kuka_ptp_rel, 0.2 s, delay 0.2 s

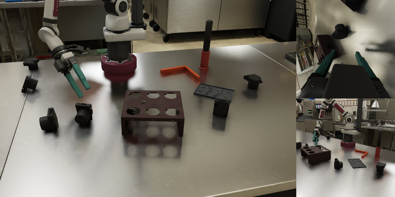R joints 55 41 122 59 56 -80, 328 -169 66, 58 41 -70, -59 -38 -71, 67. Camera 1201 -133 531, -84 19 -51, 22 98 1

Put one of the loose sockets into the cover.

PTP_REL {A1 1.39, A2 2.86, A3 1.12, A4 3.73, A5 4.45, A6 2.75}
